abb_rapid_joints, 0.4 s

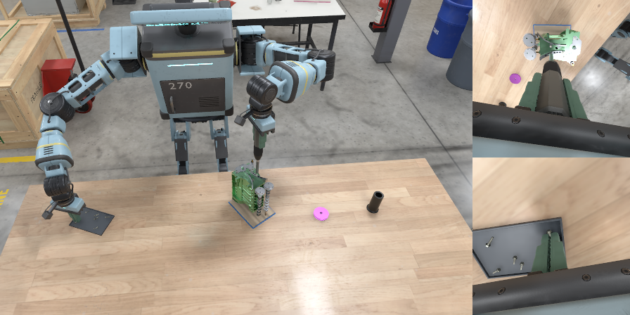R joints 75 58 -81 68 -99 66 30, 490 -494 15, 0 0 -100, -32 -95 -1, 2. L joints 124 43 -91 98 -76 98 -14, 483 224 373, 0 0 -100, -94 -34 0, 31. Torso joints 475. Base. Camera 1338 77 1191, -69 6 -72, 9 100 0
T_ROB_R: MoveAbsJ [74.6,58.0,-81.2,68.4,-99.3,66.0,29.7], vmax, fine, tool0;
T_ROB_R: g_MoveTo 1.7;
T_ROB_L: MoveAbsJ [123.8,43.2,-91.4,98.1,-76.4,98.3,-14.2], vmax, fine, tool0;
T_ROB_L: g_MoveTo 30.7;
Set_torso [475.5];
Set_base [0.0,0.0,0.0];

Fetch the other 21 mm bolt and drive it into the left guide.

T_ROB_R: MoveAbsJ [74.6,57.9,-81.2,68.2,-99.3,66.0,29.6], vmax, fine, tool0;
T_ROB_R: g_MoveTo 0.1;
T_ROB_L: MoveAbsJ [122.3,43.5,-91.9,99.0,-77.6,96.9,-13.9], vmax, fine, tool0;
T_ROB_L: g_MoveTo 0.0;
Set_base [-0.2,0.0,0.0];
